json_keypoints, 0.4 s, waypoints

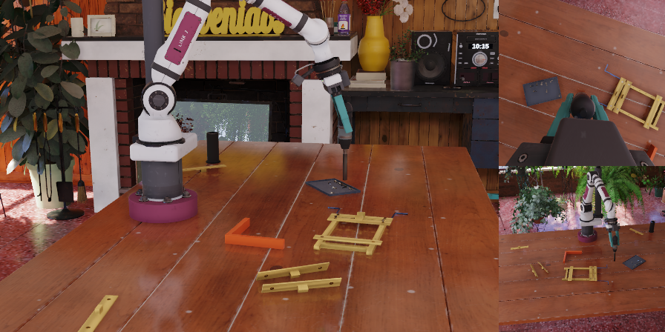R 439 144 206, 31 10 -95, 25 -97 -2, 33. Camera 556 -1611 514, -20 95 -23, 98 20 -1
{"arm": {"points": [402.5, 132.7, 319.1, 432.8, 170.0, 206.0, 445.9, 118.8, 205.0]}}

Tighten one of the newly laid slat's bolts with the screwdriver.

{"arm": {"points": [399.1, 25.2, 307.1, 436.4, 38.3, 193.3, 437.0, 17.9, 193.0]}}
